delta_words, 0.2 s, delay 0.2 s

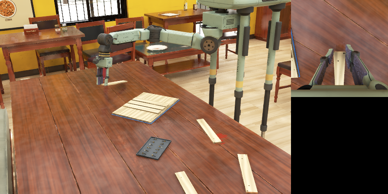R -279 603 1674, -13 98 -18, -83 -1 56, 35. Base. Camera 690, -2 39 92, 100 5 0

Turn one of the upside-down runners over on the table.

R up 73 tipnear 18 tipleft 12 close 9 B500500500
